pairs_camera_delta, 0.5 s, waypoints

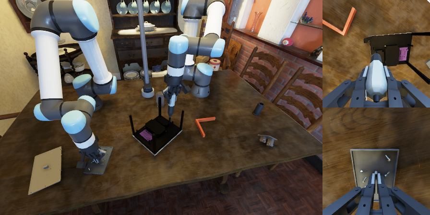R -319 251 715, 0 73 68, -100 -5 5, 4. L 56 -46 757, -4 75 66, -75 41 -52, 32. Camera 1446, 0 -76 -66

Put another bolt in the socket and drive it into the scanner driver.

R: rotation rx=+0.1 ry=+0.0 rz=+0.0 grip=-4 | L: position x=+0 y=+5 z=+5 rotation rx=+0.0 ry=-0.1 rz=+0.1 grip=-10
